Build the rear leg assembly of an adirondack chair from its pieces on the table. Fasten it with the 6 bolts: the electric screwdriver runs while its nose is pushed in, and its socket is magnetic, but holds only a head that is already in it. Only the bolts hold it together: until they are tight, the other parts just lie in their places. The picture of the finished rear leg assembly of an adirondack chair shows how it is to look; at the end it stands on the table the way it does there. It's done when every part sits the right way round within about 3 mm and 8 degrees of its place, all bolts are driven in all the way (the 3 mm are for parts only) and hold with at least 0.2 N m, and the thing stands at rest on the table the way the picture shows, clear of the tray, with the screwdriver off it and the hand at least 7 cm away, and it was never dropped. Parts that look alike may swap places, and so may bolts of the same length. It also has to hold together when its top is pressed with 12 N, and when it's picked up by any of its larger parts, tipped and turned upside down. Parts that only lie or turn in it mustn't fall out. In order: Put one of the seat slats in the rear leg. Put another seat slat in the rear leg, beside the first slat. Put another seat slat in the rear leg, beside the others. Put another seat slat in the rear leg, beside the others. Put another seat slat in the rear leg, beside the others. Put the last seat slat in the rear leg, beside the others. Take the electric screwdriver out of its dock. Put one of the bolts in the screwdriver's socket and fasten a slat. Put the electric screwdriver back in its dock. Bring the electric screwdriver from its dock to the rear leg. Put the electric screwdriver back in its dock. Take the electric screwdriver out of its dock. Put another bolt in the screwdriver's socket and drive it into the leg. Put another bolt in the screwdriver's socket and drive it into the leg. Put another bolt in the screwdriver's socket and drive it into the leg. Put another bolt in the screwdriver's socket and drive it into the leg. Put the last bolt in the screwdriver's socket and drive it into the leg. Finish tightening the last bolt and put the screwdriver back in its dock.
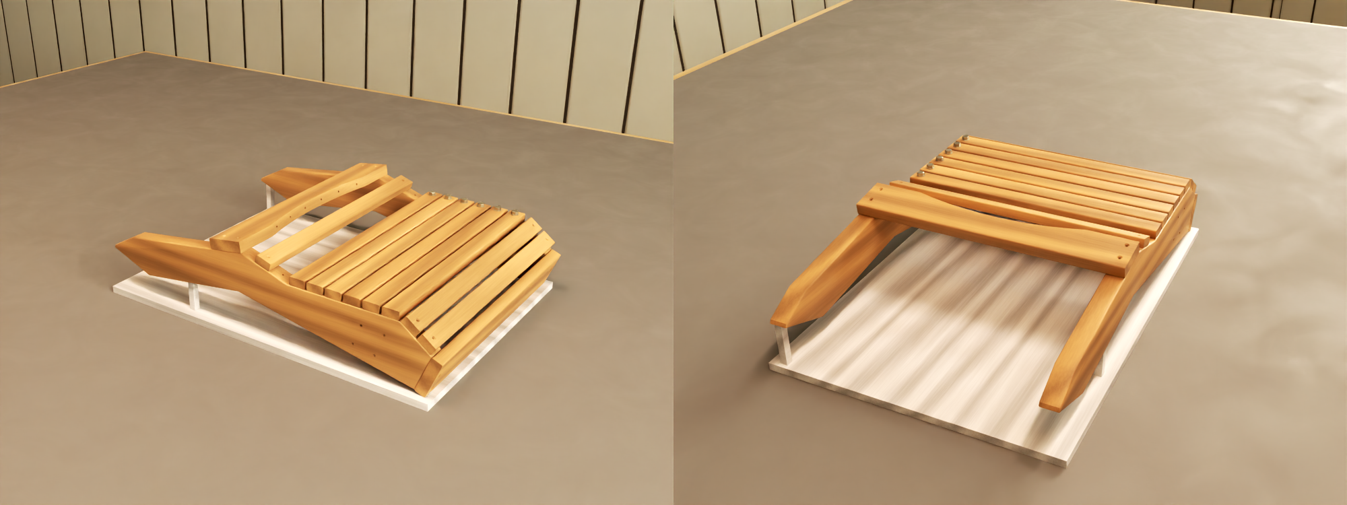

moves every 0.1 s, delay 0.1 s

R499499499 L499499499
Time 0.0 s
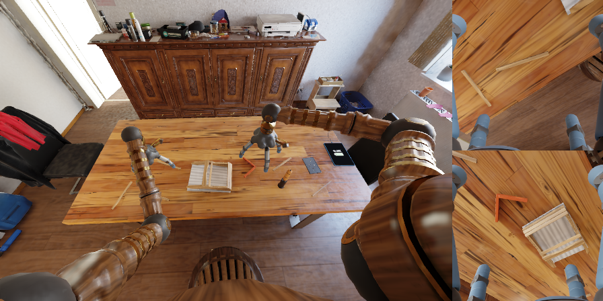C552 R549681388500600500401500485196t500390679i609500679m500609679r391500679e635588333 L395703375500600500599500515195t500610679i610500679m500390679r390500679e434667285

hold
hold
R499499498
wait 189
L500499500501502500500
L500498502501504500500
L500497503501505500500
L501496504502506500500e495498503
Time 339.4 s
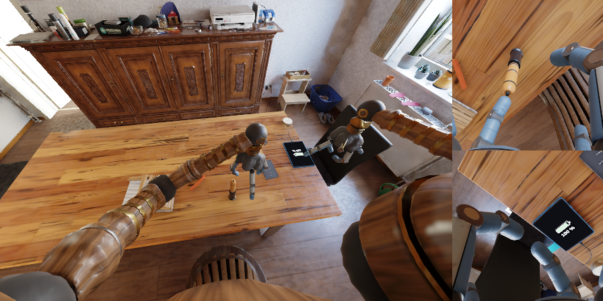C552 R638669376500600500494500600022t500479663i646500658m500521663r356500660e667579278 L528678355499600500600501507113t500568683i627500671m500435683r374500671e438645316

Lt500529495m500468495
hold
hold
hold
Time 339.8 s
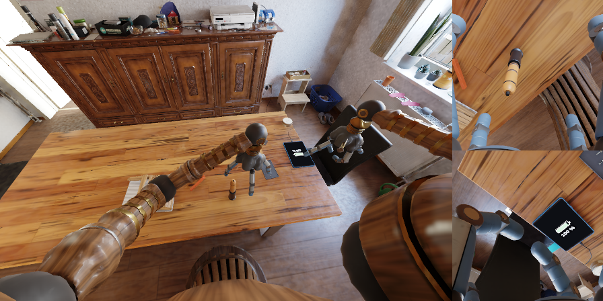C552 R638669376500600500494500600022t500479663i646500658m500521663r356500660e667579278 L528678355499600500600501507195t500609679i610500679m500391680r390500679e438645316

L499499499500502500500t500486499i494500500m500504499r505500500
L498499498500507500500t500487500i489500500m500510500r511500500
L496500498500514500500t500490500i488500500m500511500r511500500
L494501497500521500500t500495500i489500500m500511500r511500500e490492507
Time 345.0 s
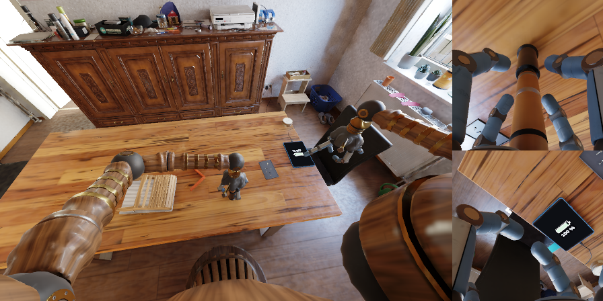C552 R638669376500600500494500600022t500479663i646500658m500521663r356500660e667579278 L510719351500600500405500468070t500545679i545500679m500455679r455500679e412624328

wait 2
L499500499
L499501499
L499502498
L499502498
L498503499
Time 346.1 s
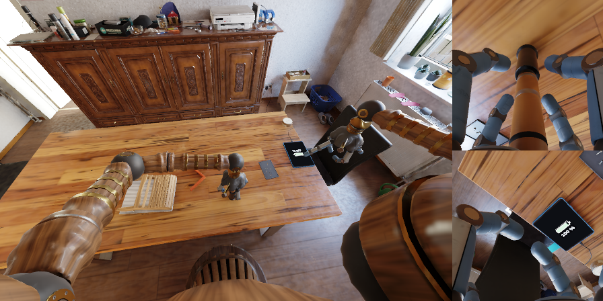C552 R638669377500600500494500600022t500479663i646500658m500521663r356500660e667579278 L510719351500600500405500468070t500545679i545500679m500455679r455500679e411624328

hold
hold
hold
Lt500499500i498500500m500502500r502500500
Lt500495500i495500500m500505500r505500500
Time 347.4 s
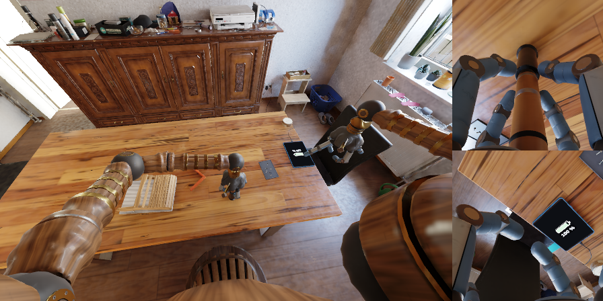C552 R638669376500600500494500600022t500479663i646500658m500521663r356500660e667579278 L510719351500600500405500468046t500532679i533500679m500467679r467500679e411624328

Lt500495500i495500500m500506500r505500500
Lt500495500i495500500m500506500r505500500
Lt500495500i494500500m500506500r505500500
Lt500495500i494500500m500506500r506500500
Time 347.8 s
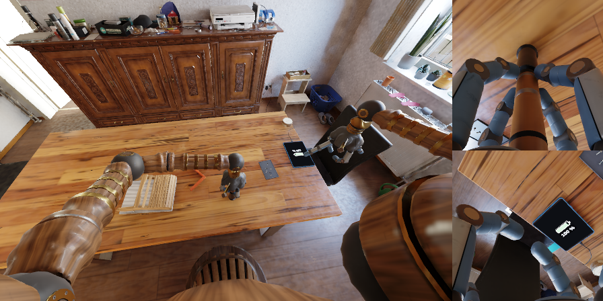C552 R638669376500600500494500600022t500479663i646500658m500521663r356500660e667579278 L510719351500600500405500468033t500526679i527500679m500474679r473500679e411624328

Lt500501500i494500500m500506500r506500500
Lt500501499i499500499m500506499r506500499
Lm500501499r506500499
Lt500492497i488500494m500510494r509500495
Lt500484493i476500488m500522487r520500488
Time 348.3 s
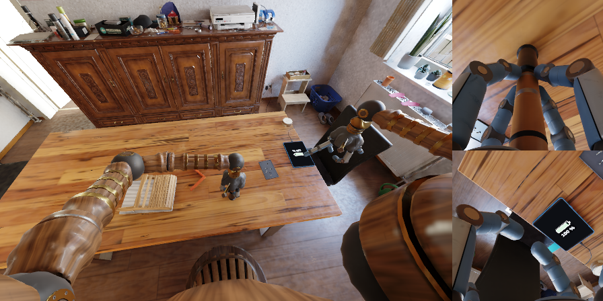C552 R638669376500600500494500600022t500479663i646500658m500521663r356500660e667579278 L510719351500600500405500468028t500526679i525500680m500478680r478500679e411624328

L499500498t500478488i466500480m500532480r530500480
Li466500479m500532479r531500479
Lt500479488
hold
Lm501531480
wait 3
L499498499r530499480
L499496499
L499492499
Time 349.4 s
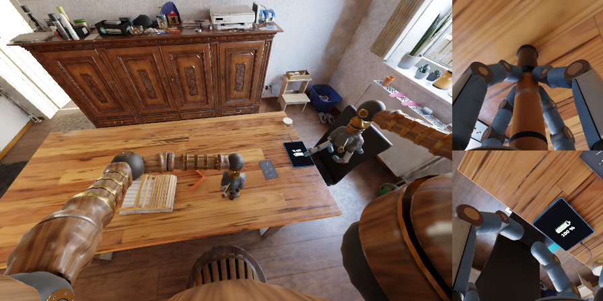C552 R638669376500600500494500600022t500479663i646500658m500521663r356500660e667579278 L510719351500600500405500468024t500523678i523499679m499480678r480500678e411624328

L499486499
L499480499
L498474499
L498469499
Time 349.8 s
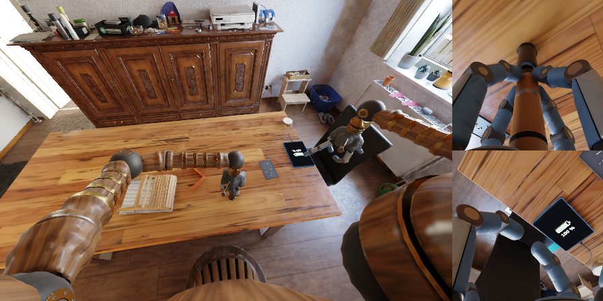C552 R638669376500600500494500600022t500479663i646500658m500521663r356500660e667579278 L510714351500600500405500468024t500523678i523499679m499480678r480500678e410622329

L499465499e498483509
L498461499
L493457498500497499500
L486457495500493498500e481486500
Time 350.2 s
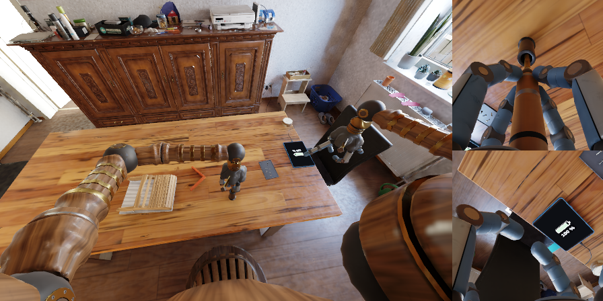C552 R638669376500600500494500600022t500479663i646500658m500521663r356500660e667579278 L509697351500600501405500467024t500523678i523500679m499480678r480500678e406614331

L476458492501489497500
L467460490501485496500
L459463489501481494500e453498478
R497499499500499500500t500504500m500496500r498500498 L454465488501478493500
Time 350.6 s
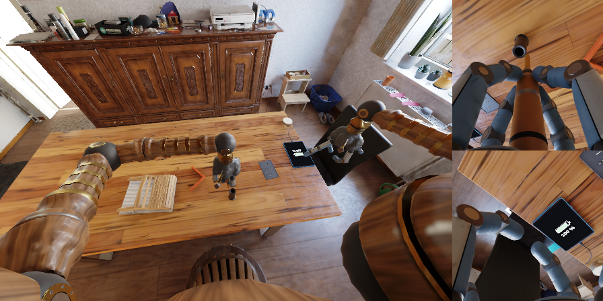C552 R638669376500600500494500600022t500479663i646500658m500521663r356500660e667579278 L500681348505600503412505453024t500523678i523500679m499480678r480500678e394611328

R493501502500496500500t500505500m500495500 L453466489500477493500
R488503507500492500500t500505500m500495500 L454467489500477493500e454501464
R481506512500487500500t500501499m500497498 L454467489499478493500
R473509517500481500500t500503498i497500502m500495497r499500499 L454468489499479493500
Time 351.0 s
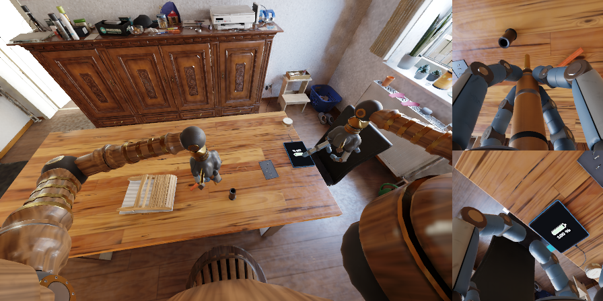C552 R636670378500600500487500599013t500484663i646500658m500517663r358500661e667580280 L481665344514599508434516427023t500523678i523500679m500480678r480500678e371612312

R466511520501477499500t500505497i493500506m500492495r504500503e489504534 L457472491499481494500
R462514521501475499500i492500506r507500506 L464477492498484495500
R464519520501476500500i492500506r507500506 L475483494498489496500
R469527518500479500500t500497503i506500495m500505504r495500496 L486490497499493497500
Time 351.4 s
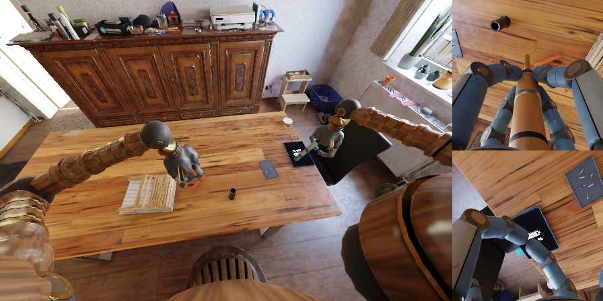C552 R622675387501600500455501589001t500489660i640500663m500509659r364500666e663582294 L463653340521597512459520411023t500523678i523500679m500480678r480500678e356613294

R475535515501483500500e484518527 L494495498t499479487
R480541512501486500500 Lt499479487i467499479
R484544507501489500500r495500496 Lm500531481
R486545505501492500500r495500495e484526515 Lt499479488
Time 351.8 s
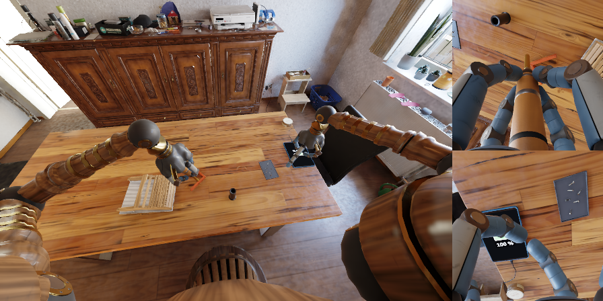C552 R611691394500600499432501573008t500486663i645500658m500514662r360500663e656590305 L460651339523596513465520408023t500523678i523500679m499480678r480500678e353614289

R488545506501493500500 Lt499479488
R489543506501493500500r495500496
R491539505501494500500e484521513 Lt499479487
R493531504501495499500r495500496 Lt499479487r530498480
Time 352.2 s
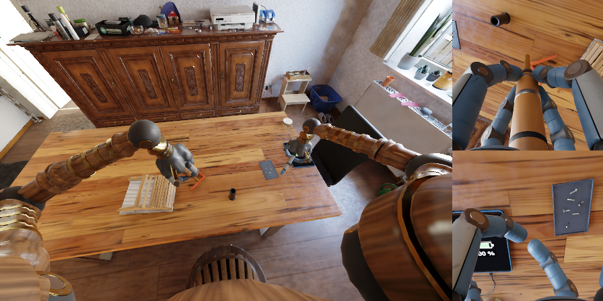C552 R606711397500600499423501564009t500486663i646500658m500514663r359500662e649602311 L460651339523597513465520408023t500523678i523499679m499480679r480500678e353614289

R495520503501496499500r496500496 Lt499479487
R496512500501498500500r498500498 Lt499479487
R498504499 Lt499479487
R499500499 Lt499479488
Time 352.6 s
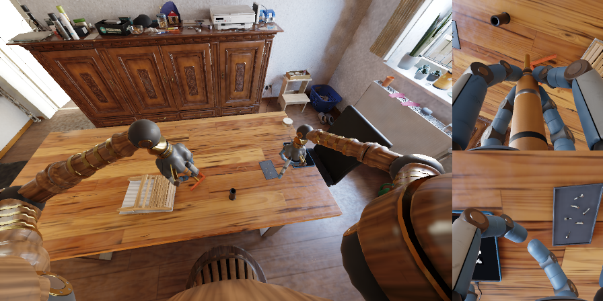C552 R604722399500600499419501559009t500486663i646500658m500514663r354500658e645607314 L460651339523597512465520408023t500523678i523499679m499480679r480500678e353614289

Lt499479488r530498481
Lt499479488
Lt499479488
Lt499479487
Lt499479487
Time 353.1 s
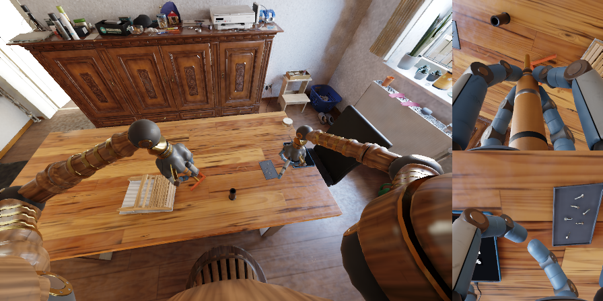C552 R603722399500600500420500559009t500486663i646500658m500514663r354500657e645607314 L460651339523597512465520408023t500523678i523499679m499480679r480500679e353614289

Lt499479487
Lt499479488
Lt499479488
Lt499479488
Lt499479487m501531480
Lt499479487
Lt499479487
Lt499479488
Lt499479488
Lt499479488
Lt499479487
Lt499479487
Lt499479487
Lt499479487
Lt499479487r529498481
Lt499479487
Lt499479487
Lt499479487
Lt499479487
Lt499479487
Lt499479487
Lt498479487
Lt498479487
Lt498479487
Lt498479487
Lt498479487
Lt498479487
Lt498479487i467499479
Lt498479487
Lt498479487
Lt498479487
Lt498479487
Lt498479487
Lt498479487
Lt498479487
Lt498479487r530498481
Lt498479487
Lt498479487
R499499499 Lt498479487
R496501500500502500500 Lt498479487
R492503501500505500500 Lt498479487
R487507502500509500500 L499499499t498479487
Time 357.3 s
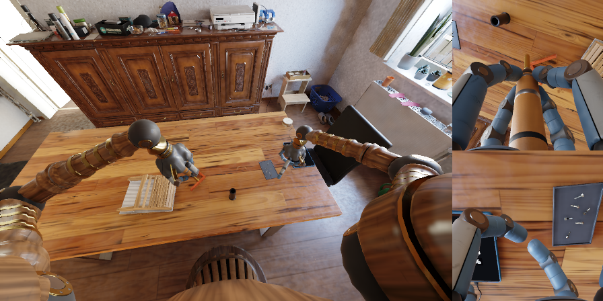C552 R603723400500600500420500560009t500486663i646500658m500514663r354500657e644608314 L460651339523597512465520408023t500523678i523499679m499480679r480500678e353614289

R482510503501512500500 Lt498479487
R478512504501516499500 Lt498479487
R476513505500518499500e481514514 Lt498479487
R474514506500518500500 Lt498479487
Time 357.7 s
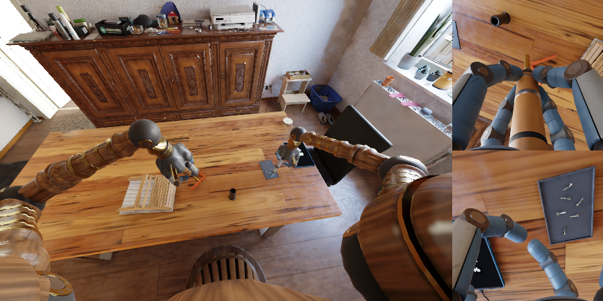C552 R596727401500600500433500574009t500486663i646500658m500514663r354500657e640613317 L460651339523597512465520408023t500523678i523499679m499480679r480500678e353614289

R474515506501518500500 Lt498479487
R475515506501519500500 Lt498479487
R476514506500518500500 Lt498479487i467498479
R479512505500515500500e479511512 Lt498479487
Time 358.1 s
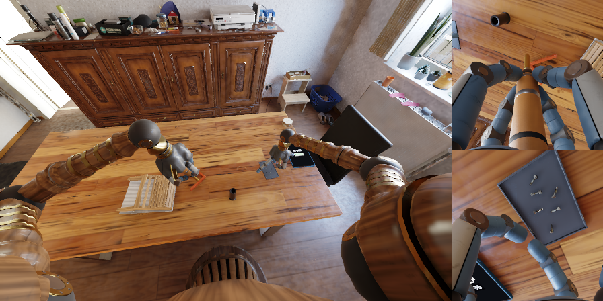C552 R583735405500600500460500592009t500486663i646500658m500514663r354500657e629622322 L460651339523597512465520408023t500523678i523499679m499480679r480500678e353614289

R482510502501512500500 Lt498479488
R488506501501508500500 Lt498479488
R492503500501505500500 Lt498479488
Lt498479488
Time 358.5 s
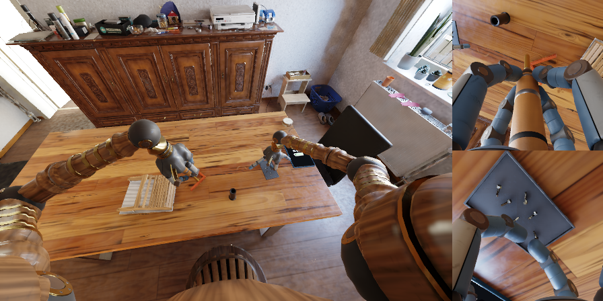C552 R577739406500600500475500597009t500486663i646500658m500514663r354500657e625624324 L460651339523597512465520408023t500523678i523499679m499480679r480500679e354614289

Lt498479488
Lt498479487
Lt498479487
Lt498479487
R500499499 Lt498479487m501530481
Lt498479487r530497481
Lt498479488
Lt498479488
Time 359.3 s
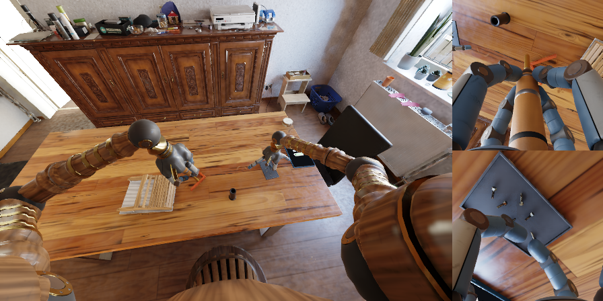C552 R576740406500600500477500597009t500486663i646500658m500514663r354500657e624625324 L460651339523596512465520408023t500523678i523499679m499480679r480499678e354614289

Lt498479488
Lt498479487
Lt498479487
Lt498479487
Lt498479487
Lt498479487
Lt498479487
Lt498479487
Lt498479487
Lt498479487
Lt498479487
Lt498479487
Lt498479487
Lt498479487
Lt498479487
R499500498 Lt498479487
R498503497500499500500 Lt498479487
R497507495500498500500 Lt498479487
R496511492500497500500 Lt497479487
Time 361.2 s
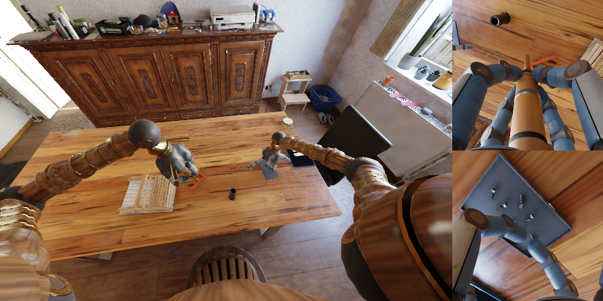C552 R576741406500600500476500597009t500486663i646500658m500514663r354500657e624625324 L460651339523596512465520408023t500522678i523499679m499480679r480499679e354614289

R495514491500496500500 Lt497479487
R497512494 Lt497479487
R499509497 Lt497479487
R500505499 Lt497479487
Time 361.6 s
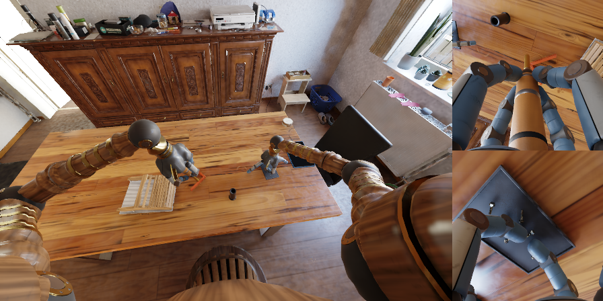C552 R574747403500600500472500596009t500486663i646500658m500514663r354500657e622628323 L460651339523596512465520408023t500522678i523499679m499480679r480499679e354614289

R499503499 Lt497479487
Lt497479487
Lt497479487
Rt500502501m500498501 Lt497479487
Rt500504501m500496501 Lt497479487
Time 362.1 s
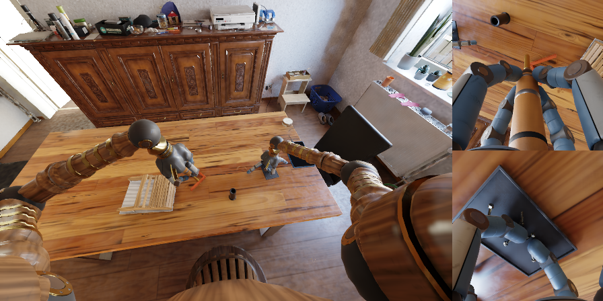C552 R575748404500600500472500596008t500486662i646500658m500514662r354500657e621629323 L460651339523596513465520408023t500522678i523499679m499480679r480499679e354614289

Rt500504501m500496501 Lt497479487i468498479
Rt500504500m500496500 Lt497479487
Rt500504500m500496500 Lt497479487
Rt500501499m500498498r502500501 Lt497479487
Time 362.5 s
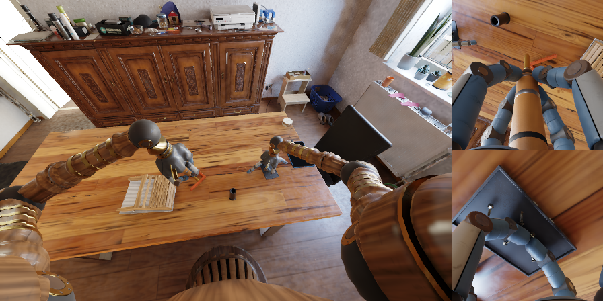C552 R574748404500600500472500596000t500491662i646500658m500509662r354500657e621629323 L460651339523596512465520408023t500522678i523499679m499480679r480499678e354614289

R500500498t500502498i497500503m500496497r506500505 Lt497479487
Ri494500505r508500506 Lt497479487
R500497499i493500506m500495497r507500506 Lt497479487r530498480
R500493500t500503498i493500506r508500506e500494505 Lt497479487
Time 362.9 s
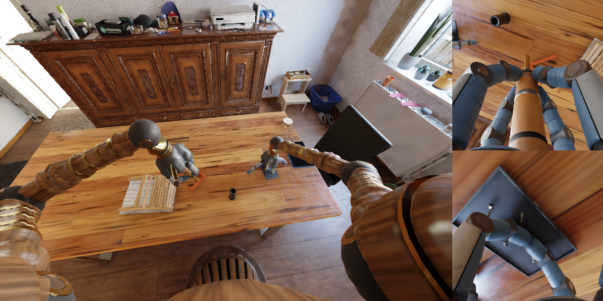C552 R575748403500600500472500596000t500492662i643500660m500508662r359500661e622629323 L460651339523596512465520408023t500522678i523499679m499480679r480499678e354614289

R501489501i492500506m500494496r508500506 Lt497479487
R503485503t500504497i493500505r508500505 Lt497479487
R504482505i494500504r508500505 Lt497479487
R503485505i493500504m500494495r508500505 Lt497479487
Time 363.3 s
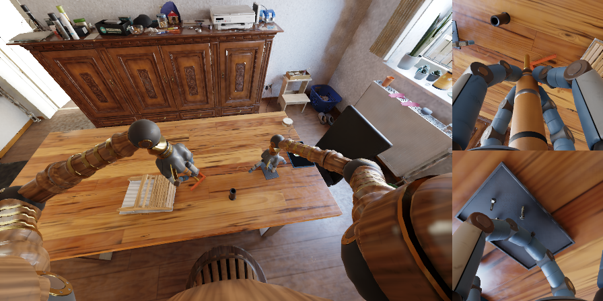C552 R575744404500600500472500596000t500492662i633500668m500508662r368500668e623626324 L460651339523596512465520408023t500522678i523499679m499480679r480499678e354614289

R502490503i493500504m500494496r508500505 Lt497479487
Rt500502499m500497498 Lt497479487
R500498500r500501500 Lt497479487
Ri500500499r497500498 Lt497479487
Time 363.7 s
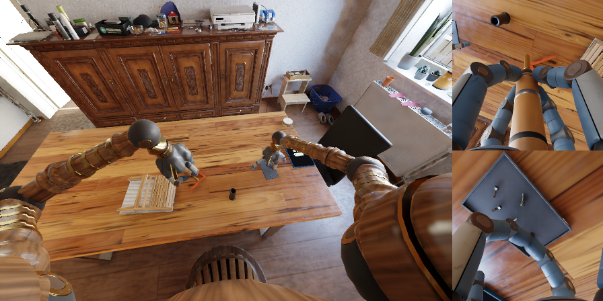C552 R576739406500600500472500596000t500493662i626500672m500507662r377500674e624624324 L460651339523596512465520408023t500522678i523499679m499480679r480499678e354614289

Ri502500499r495500497 Lt497479487
Ri503500498m500496497 Lt497479487
Rr497500498 Lt497479487
Ri501500499 Lt497479487
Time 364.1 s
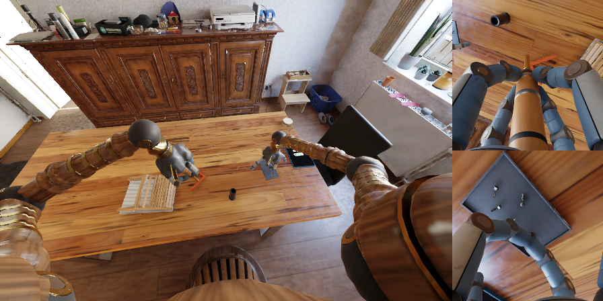C552 R576739406500600500472500596000t500493662i628500671m500507662r373500671e624624324 L460651339523596512465520408023t500522678i523499679m499480679r480499678e354614289

Lt497479487
Lt497479487
Rr499500500 Lt497479487
Lt497479487
Lt497479487
Lt497479487
Rm500497498 Lt497479487
Lt497479487
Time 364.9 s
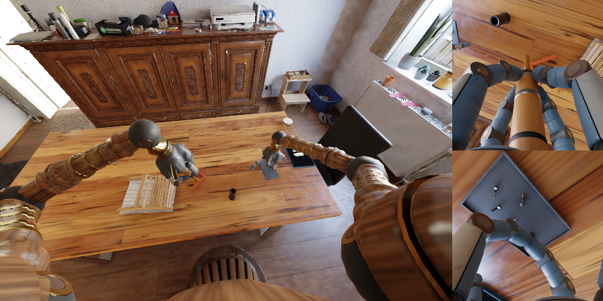C552 R576740406500600500472500596000t500493662i628500670m500507662r371500670e624624324 L460651339523596512465520408023t500522678i523499679m499480679r480499678e354614289

Lt497479487
Lt497479487
Lt497479487i468498480
Rm500497498 Lt497479487m502530481
Rt500502499 Lt497479487
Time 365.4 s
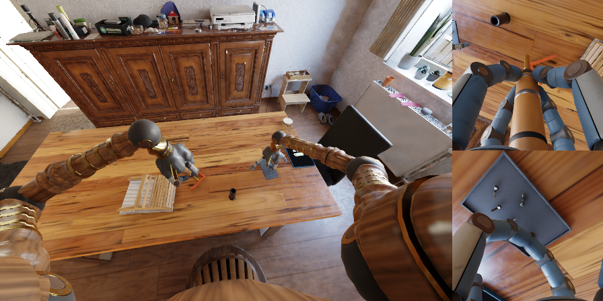C552 R576740406500600500472500596000t500493662i628500670m500507662r371500670e624624324 L460651339523596512465520408023t500522678i523499679m499480679r480499678e354614289

Ri501500500 Lt497479487
Lt497479487m501530481
Lt497479487
Rm500496498 Lt497479487
Lt497479487
Lt497479487
Rt500503498 Lt497479487
Lt497479487
Lt497479487
Rm500496497 Lt497479487
Lt497479487
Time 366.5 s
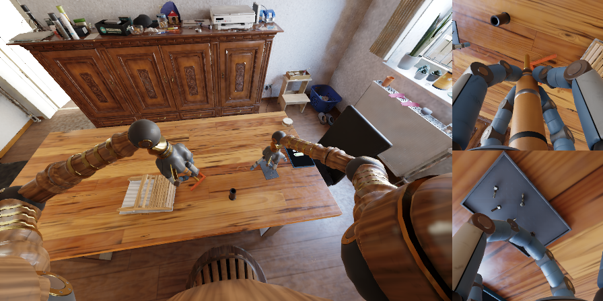C552 R576740406500600500472500596000t500493662i629500670m500507662r371500670e624624324 L460651339523596512465520408023t500522678i523499679m500480679r480499678e354614289

Lt497479487
Lt497479487
Lt497479487
Lt497479487
Lt497479487
Lt497479487
Lt497479487
Lt497479487
Lt497479487
Lt497479487
Lt497479487
Lt497479487
Lt497479487
Lt497479487
Lt497479487
Lt497479487i468497479
Lt497479487
Lt497479487
Lt497479487
Lt497479488r530497481
Lt497479488
Lt497479487
Lt497479487
Lt497479487
Lt497480487
Lt497480487
Lt497480488
Lt497480488
Lt497480488
Lt497480488
Lt497480488
Lt497480488
Lt497480488
Lt497480488
Lt497480488
Lt497480488
Lt497480488
Lt497480488
Lt497480488
Lt497480488
Lt497480488
Lt497480488
Lt497480488
Lt497480488
Lt497480488
Lt497480488
Lt497480488
Lt497480488
Lt497480488
Lt497480488
Lt497480488m500530481
Lt497480488
Lt497480488
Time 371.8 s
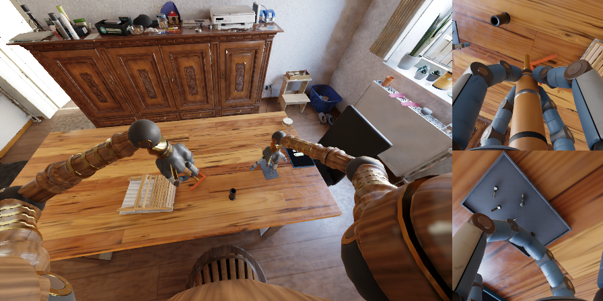C552 R576740406500600500472500596000t500493662i629500670m500507662r371500670e624624324 L460651339523596512465520408023t500522678i523499679m499480679r480499678e354614289

Lt497480488m501530481r529497482
Lt497480488
R500498499 Lt497480488r530497481
R499494498i499500500r501500500 Lt497480488
R497490497i498500501r502500501 Lt497480488
R494482496i496500502r504500502 Lt497480488
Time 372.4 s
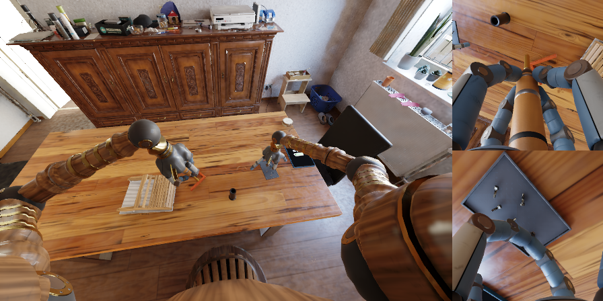C552 R576738406500600500472500596000t500493662i628500671m500507662r372500671e625624324 L460651339523596512465520408023t500522678i523499679m499480679r480499679e354614289

R490473495500501500500t500502498i496500502m500497498e506488504 Lt497480488
R486465492500501502500i498500501r502500501 Lt497480488
R483461488499501504500i501500500r499500500 Lt497480488
R480462484499502509500i502500499m500498498r498500499 Lt497480488
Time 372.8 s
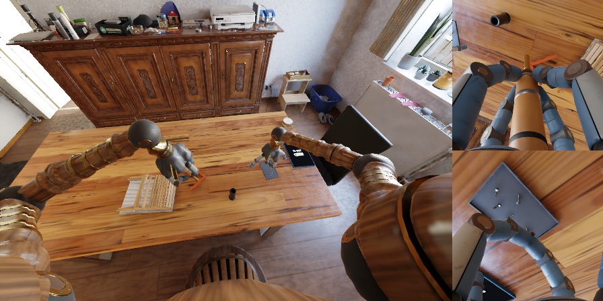C552 R572728404499600501473499596000t500493662i625500672m500506662r375500672e629620324 L460651339523596512465520408023t500522678i523499679m499480679r480499679e354614289

R476465481499503515500t500502499i502500499r497500498e516500481 Lt497480488
R472468477499503521500i502500498 Lt497480488
R467471473498503527500i503500498r497500498 Lt497480488
R463472472497504531500 Lt497480488
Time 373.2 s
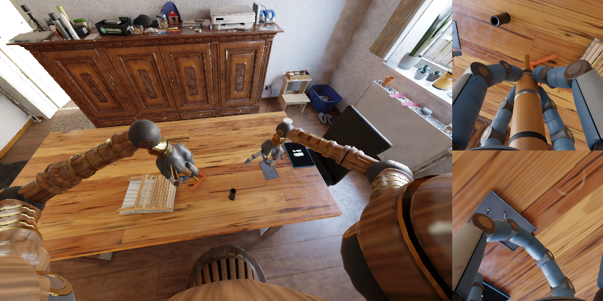C552 R561712396479598500477495597000t500494662i627500671m500507662r372500671e637620314 L460651339523596512465520408023t500522678i523499679m499480679r480499679e354614289

R462472474497504532500i502500499r498500499e501534458 Lt497480488
R461473474497503532500 Lt497480488
R460475473497503532500i501500499 Lt497480488
R458479473497503532500 Lt497480488
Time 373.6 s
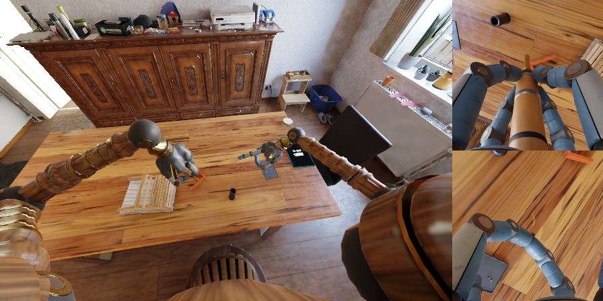C552 R543700384438579499486491599000t500494662i630500669m500507662r370500669e639634295 L460651339523596512465520408023t500522678i523499679m499480679r480499679e353614289

R456482472496503532500e470544462 Lt497480488
R455485471495502531500r499500499 Lt497480488
R455488471495501530500i501500500 Lt497480489
R455490473496501528500 Lt497480489
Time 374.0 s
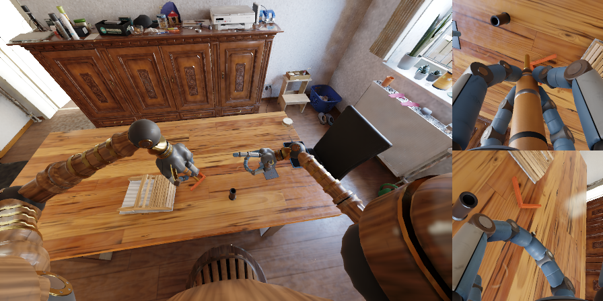C552 R524690372410543499495492600000t500494662i631500669m500507662r369500669e627653277 L460651339523596512465520408023t500522678i523499679m499480679r480499679e353614289

R456492477496501525500 Lt497480488
R462493482497500519500e463522486 Lt497480488
R469494487498500513500e480511496 Lt497480488
R479496492499500507500e494503503 Lt497480488
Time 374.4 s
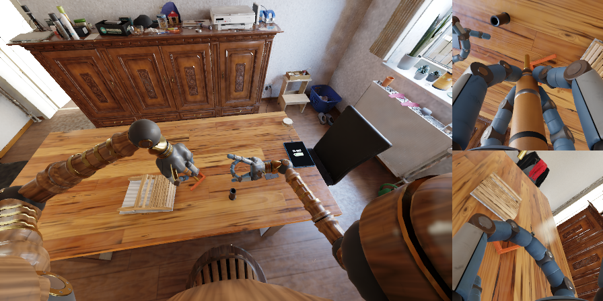C552 R505685363400508499498497600000t500494662i632500669m500507662r369500668e609667266 L460651339523596512465520408023t500522678i523499679m499480679r480499679e354614290

R488499496e501499507 Lt497480488i467498479
R495500498500500501500 Lt497480488
Lt497480488
Lt497480488
